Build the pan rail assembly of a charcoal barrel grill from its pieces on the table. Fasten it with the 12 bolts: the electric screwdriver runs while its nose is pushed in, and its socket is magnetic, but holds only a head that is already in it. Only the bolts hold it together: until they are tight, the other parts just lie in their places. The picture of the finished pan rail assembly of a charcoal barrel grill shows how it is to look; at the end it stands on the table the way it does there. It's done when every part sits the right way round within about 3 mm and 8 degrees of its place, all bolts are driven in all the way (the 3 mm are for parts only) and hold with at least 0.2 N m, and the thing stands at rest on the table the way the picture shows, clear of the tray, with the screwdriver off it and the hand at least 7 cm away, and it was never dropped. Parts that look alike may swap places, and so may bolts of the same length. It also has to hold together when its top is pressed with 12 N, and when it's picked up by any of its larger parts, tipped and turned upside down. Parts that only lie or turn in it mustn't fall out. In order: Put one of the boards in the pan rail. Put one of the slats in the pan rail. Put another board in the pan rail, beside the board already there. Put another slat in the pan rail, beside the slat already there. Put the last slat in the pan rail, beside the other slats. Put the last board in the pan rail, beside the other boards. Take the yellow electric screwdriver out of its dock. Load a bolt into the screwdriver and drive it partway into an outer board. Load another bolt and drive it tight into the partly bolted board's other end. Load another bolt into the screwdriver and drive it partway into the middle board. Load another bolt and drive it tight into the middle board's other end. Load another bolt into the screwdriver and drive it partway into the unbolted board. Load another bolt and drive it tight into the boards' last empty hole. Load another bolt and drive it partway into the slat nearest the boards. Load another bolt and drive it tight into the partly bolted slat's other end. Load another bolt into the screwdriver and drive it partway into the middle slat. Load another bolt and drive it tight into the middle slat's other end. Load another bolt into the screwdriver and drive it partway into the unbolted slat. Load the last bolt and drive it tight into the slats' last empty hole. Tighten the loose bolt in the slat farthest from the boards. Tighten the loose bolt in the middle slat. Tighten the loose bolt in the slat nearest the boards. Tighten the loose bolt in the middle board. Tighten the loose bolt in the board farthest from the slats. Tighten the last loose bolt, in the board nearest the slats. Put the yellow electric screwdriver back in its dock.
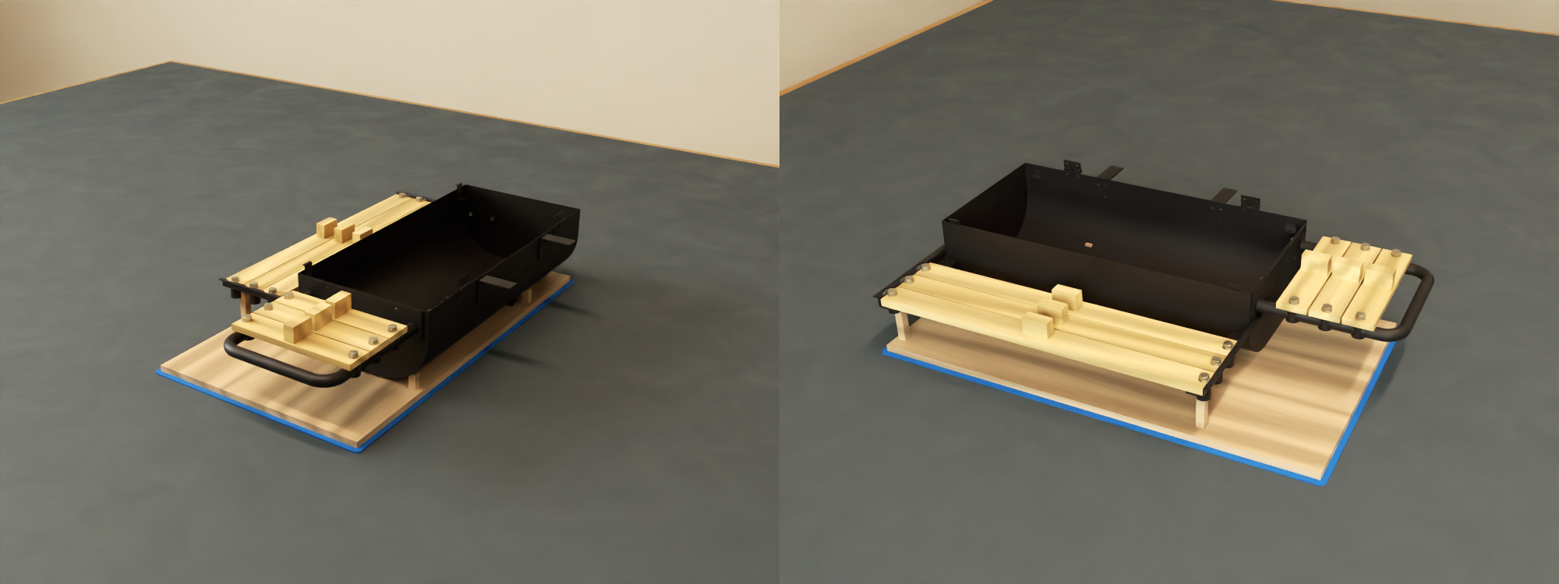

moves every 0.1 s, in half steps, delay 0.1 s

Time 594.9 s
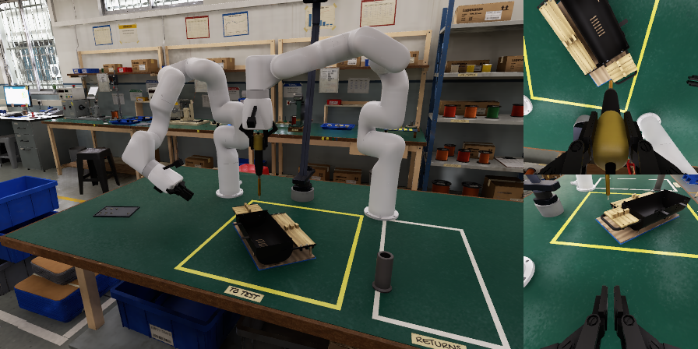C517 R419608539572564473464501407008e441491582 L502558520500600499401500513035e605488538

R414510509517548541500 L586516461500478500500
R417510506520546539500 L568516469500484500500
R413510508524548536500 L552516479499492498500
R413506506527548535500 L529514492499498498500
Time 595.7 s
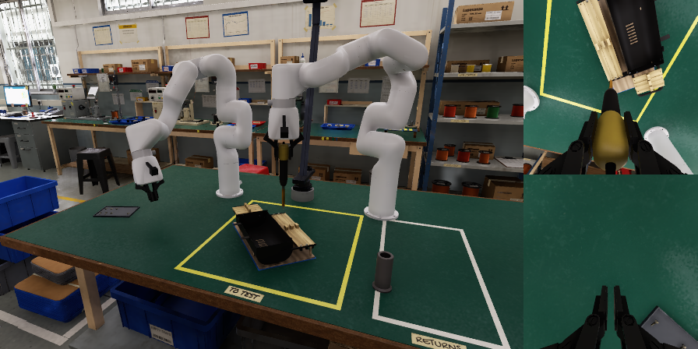C517 R386611543518595475416501446008e449488594 L516563514500600499400500504035e617488546

R417508506537546521500
R419508506540546517500
R416508509541546515500
R418510508542546510500
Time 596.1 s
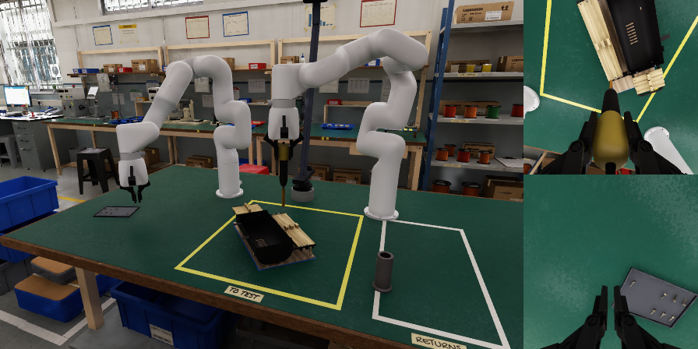C517 R369613544501600498403501476008e443490585 L516563514500600499400500504035e617488546

R417510511541546507500
R419508510536538504500
R422506509526528501500
R434510506517516500500
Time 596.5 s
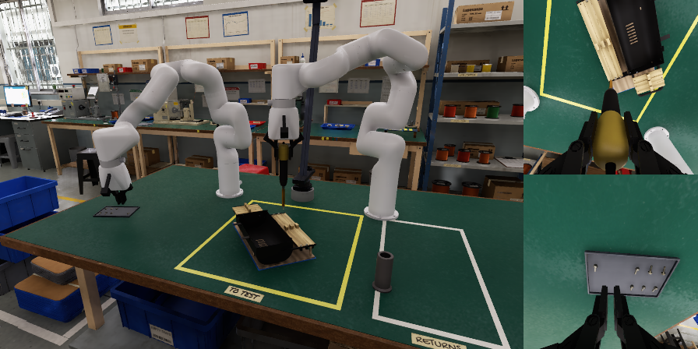C517 R351615547502597524400500505008e433498570 L516563514500600499400500504035e617488546

R450510509
R474514505502502499500
R492512501
R499510498
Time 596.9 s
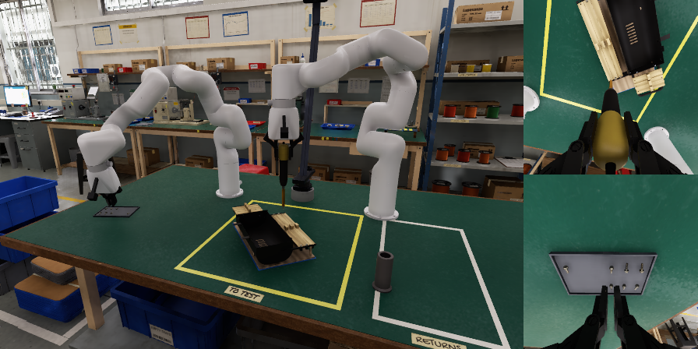C517 R346617547503597526400501507008e428502565 L516563514500600499400500504035e617488546

R500504500
hold
hold
hold
hold
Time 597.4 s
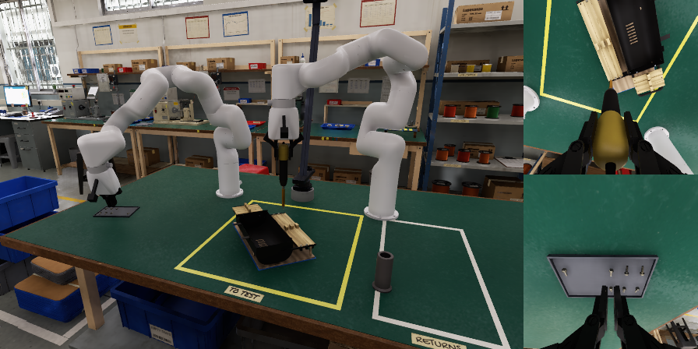C517 R346617547502597526400501507008e428502565 L516563514500600499400500504035e617488546

hold
hold
hold
hold
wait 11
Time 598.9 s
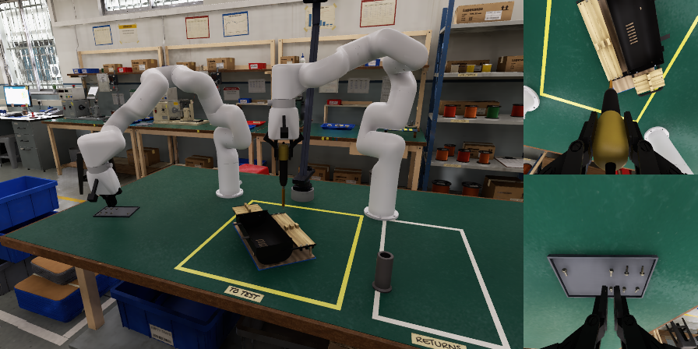C517 R346617547502597526400501507008e428502565 L516563514500600499400500504035e617488546

hold
hold
hold
hold
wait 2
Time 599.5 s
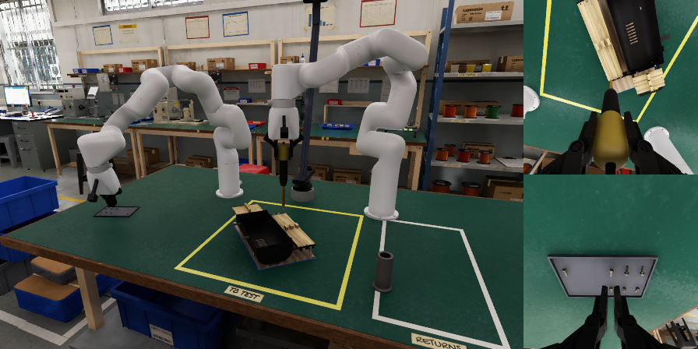C517 R346617547502597526400501507008e428502565 L516563514500600499400500504035e617488546

hold
hold
hold
hold
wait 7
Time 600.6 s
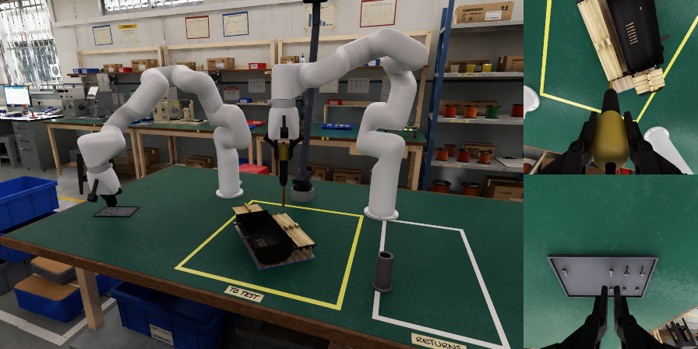C517 R346617547502597526400501507008e428502565 L516563514500600499400500504035e617488546

hold
hold
hold
hold
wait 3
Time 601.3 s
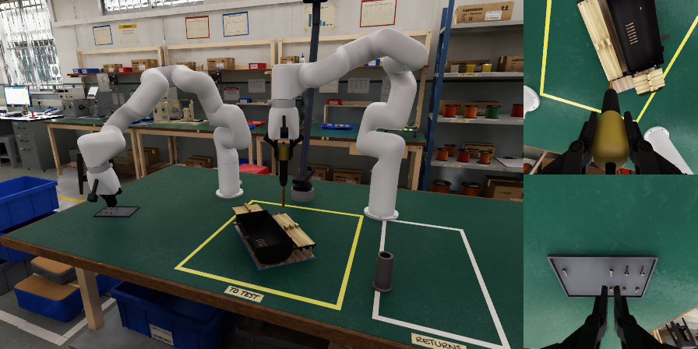C517 R346617547502597526400501507008e428502565 L516563514500600499400500504035e617488546

hold
hold
hold
hold
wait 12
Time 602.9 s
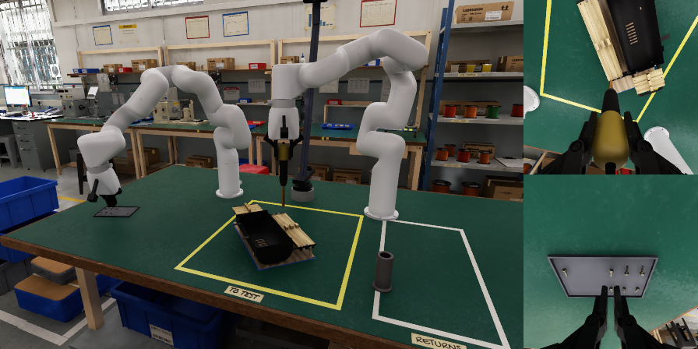C517 R346617547502597526400501507008e428502565 L516563514500600499400500504035e617488546

hold
hold
hold
hold
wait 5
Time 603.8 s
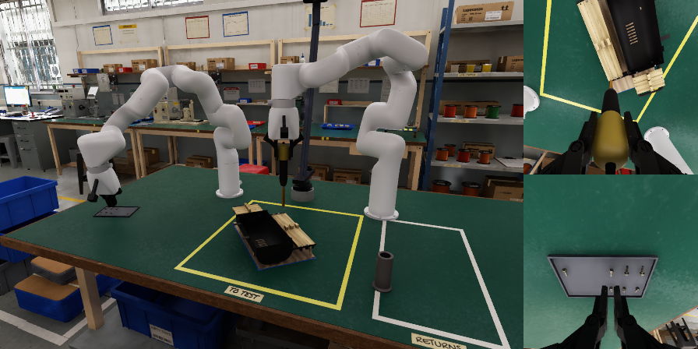C517 R346617547502597526400501507008e428502565 L516563514500600499400500504035e617488546

hold
hold
hold
hold
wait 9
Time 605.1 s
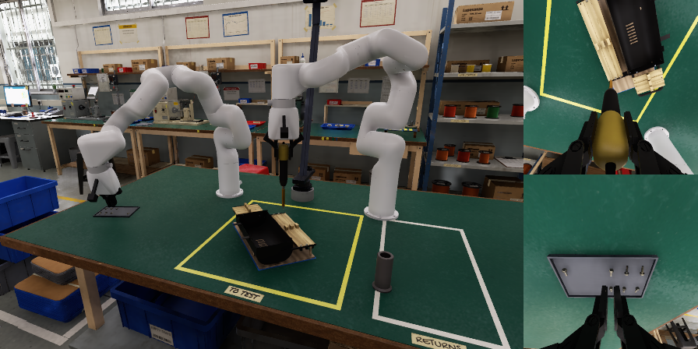C517 R346617547502597526400501507008e428502565 L516563514500600499400500504035e617488546

hold
hold
hold
hold
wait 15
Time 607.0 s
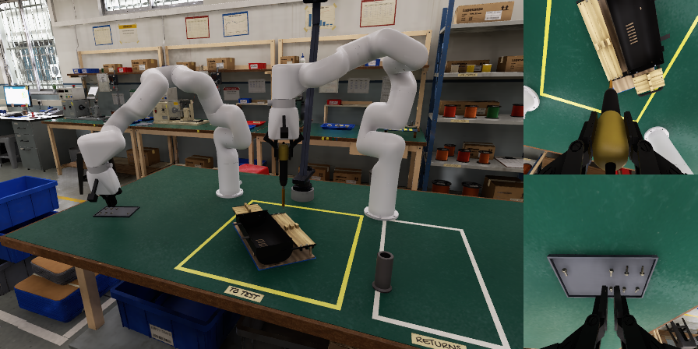C517 R346617547502597526400501507008e428502565 L516563514500600499400500504035e617488546

hold
hold
hold
hold
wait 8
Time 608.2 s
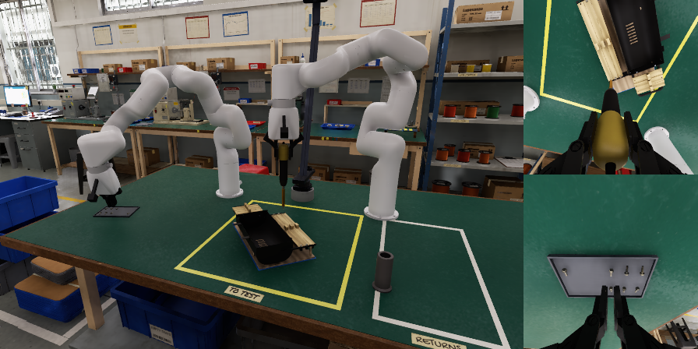C517 R346617547502597526400501507008e428502565 L516563514500600499400500504035e617488546

hold
hold
hold
hold
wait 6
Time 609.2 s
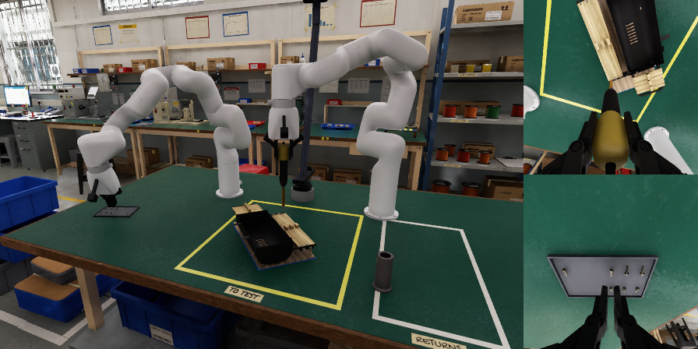C517 R346617547502597526400501507008e428502565 L516563514500600499400500504035e617488546

hold
hold
hold
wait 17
R500506500500502500500 L501502502
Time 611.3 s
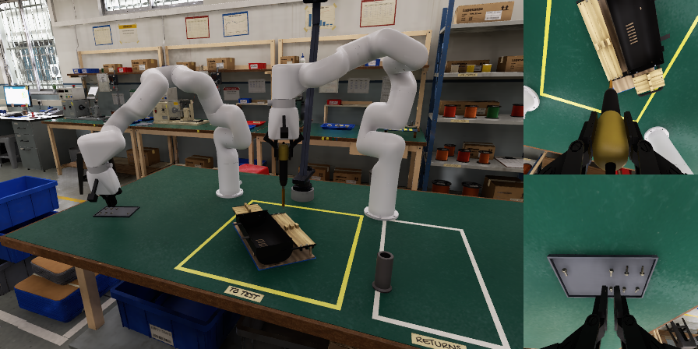C517 R346617547502597526400501507008e428502565 L516563514500600499400500504035e617488546

R500512500501504502500 L501508502
R500520500501506502500 L501514502
R500524500500506500500 L501514502
R500522500 L501512502
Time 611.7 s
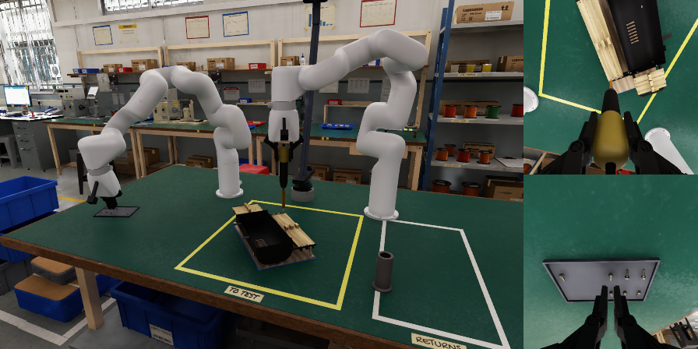C517 R346622547503597526401500511008e427503564 L516566515500600499400500504035e617488546

R500516500500504500500 L501508502
L502504499
L500500500
hold
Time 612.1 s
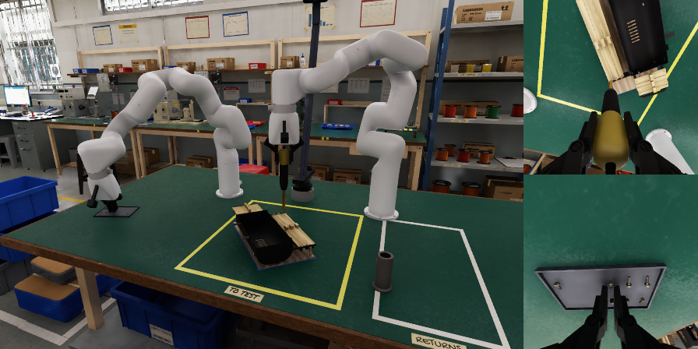C517 R346623547503597526401500512008e426504563 L516568515500600499400500504035e617488546

hold
L500498500
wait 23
L500500500
L500504500
L500506500
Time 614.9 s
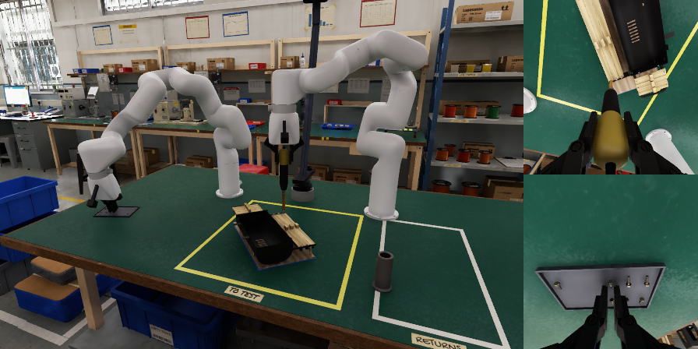C517 R346623547503597526401500512008e426504563 L516568515500600499400500504035e617488546

L500506500
L500504500
L500502500
hold
